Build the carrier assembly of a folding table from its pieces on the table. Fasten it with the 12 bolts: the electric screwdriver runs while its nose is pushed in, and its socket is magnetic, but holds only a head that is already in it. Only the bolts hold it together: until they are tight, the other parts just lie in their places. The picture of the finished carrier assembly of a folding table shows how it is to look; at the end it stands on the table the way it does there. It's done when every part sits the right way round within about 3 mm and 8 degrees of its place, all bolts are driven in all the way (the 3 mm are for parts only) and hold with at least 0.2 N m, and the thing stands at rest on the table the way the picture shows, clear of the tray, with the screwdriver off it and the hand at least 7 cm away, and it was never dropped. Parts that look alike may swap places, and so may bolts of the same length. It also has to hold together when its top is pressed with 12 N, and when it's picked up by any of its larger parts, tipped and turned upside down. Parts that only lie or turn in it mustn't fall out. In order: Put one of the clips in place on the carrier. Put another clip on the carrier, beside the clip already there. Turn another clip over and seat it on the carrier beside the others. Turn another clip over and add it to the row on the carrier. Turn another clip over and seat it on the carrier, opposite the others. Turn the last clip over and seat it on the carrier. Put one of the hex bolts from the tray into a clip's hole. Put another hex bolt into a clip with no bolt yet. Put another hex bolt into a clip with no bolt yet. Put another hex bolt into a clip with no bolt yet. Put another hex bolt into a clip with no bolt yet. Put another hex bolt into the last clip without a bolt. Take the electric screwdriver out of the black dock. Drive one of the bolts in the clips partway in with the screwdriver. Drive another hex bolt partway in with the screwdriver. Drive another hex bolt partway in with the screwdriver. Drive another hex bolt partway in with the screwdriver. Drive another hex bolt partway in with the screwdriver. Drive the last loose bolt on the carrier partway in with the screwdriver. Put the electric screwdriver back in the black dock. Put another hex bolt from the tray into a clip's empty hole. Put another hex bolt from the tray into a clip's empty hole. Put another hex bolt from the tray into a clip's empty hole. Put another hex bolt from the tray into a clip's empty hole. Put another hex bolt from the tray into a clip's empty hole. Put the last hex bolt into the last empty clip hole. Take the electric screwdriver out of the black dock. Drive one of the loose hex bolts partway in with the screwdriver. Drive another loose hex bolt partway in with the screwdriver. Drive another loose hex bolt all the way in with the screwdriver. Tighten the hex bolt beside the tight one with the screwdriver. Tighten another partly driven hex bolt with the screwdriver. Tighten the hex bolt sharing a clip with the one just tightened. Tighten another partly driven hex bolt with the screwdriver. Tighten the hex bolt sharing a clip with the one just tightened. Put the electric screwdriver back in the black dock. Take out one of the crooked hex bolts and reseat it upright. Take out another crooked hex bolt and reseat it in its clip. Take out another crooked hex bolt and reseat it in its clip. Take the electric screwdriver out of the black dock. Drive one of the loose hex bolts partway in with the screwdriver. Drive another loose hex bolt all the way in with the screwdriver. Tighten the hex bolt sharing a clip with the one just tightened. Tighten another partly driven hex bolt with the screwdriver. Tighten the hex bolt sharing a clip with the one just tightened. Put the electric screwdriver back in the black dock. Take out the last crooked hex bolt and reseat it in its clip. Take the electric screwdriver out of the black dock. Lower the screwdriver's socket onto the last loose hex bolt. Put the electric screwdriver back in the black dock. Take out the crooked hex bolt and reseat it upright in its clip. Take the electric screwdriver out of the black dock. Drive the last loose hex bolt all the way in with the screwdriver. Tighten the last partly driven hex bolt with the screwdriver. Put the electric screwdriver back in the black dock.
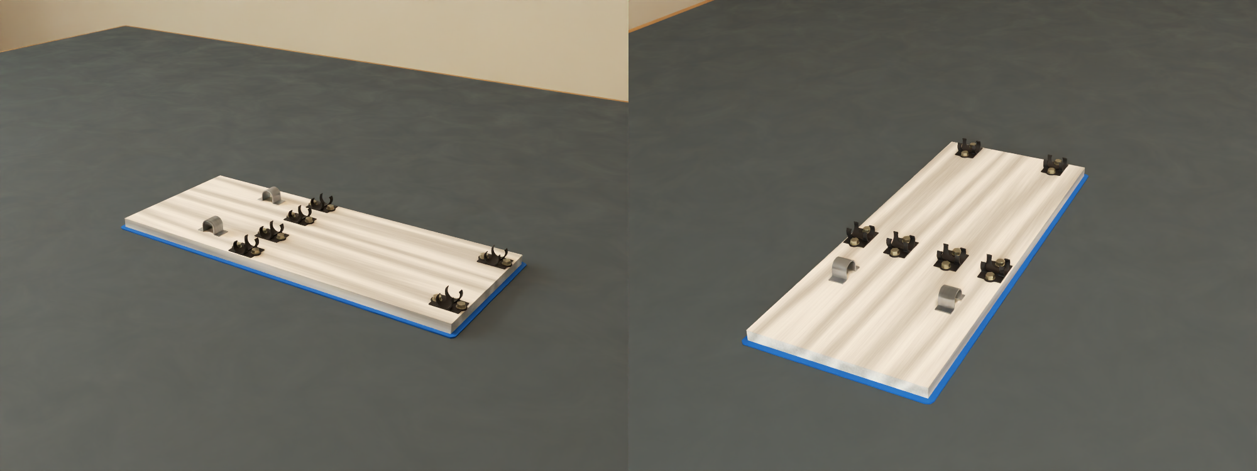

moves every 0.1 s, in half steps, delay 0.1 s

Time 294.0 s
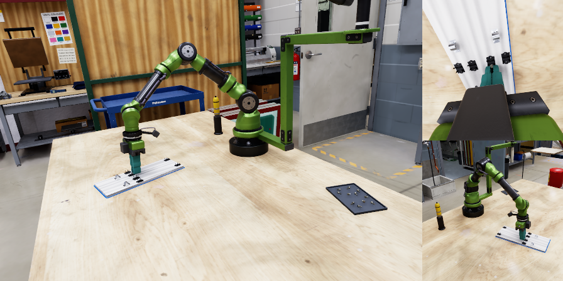C520 R417616499494600496440500580005e473513537

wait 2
R502502499
R502500499
R501500502500496500500
R501498502500494500500
R501500502
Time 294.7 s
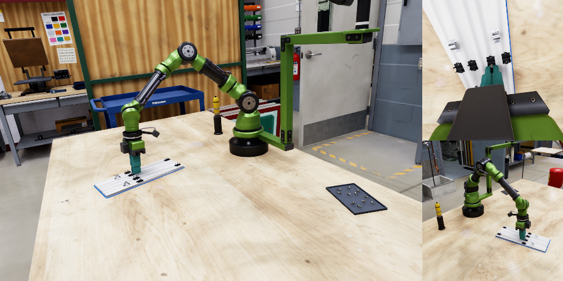C520 R417616499493600495438499578005e473512537

hold
R501502502
R501504502
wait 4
Re502498486
hold
hold
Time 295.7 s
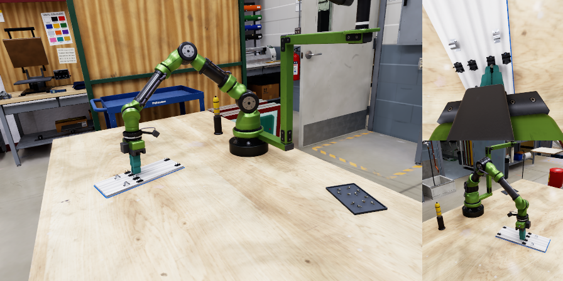C520 R417616499493600495438499578005e473512536

hold
hold
R501502502500500500515
R501502502500500500508
hold
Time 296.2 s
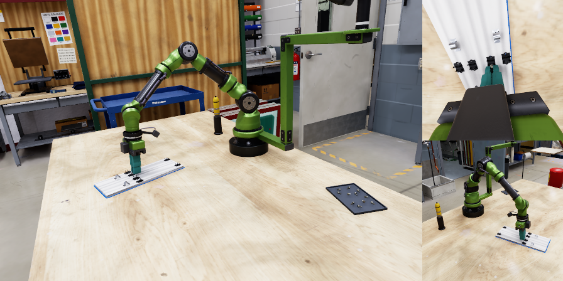C520 R417616499493600495437499578006e473512536

hold
hold
R499496498
R500494500
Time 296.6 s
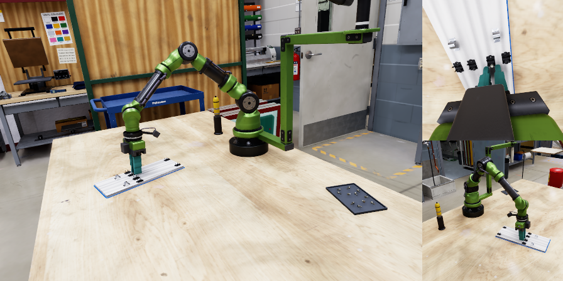C520 R417616500493600495438499578013e473512536

R500488500
R501484502
R500484500
R500490500
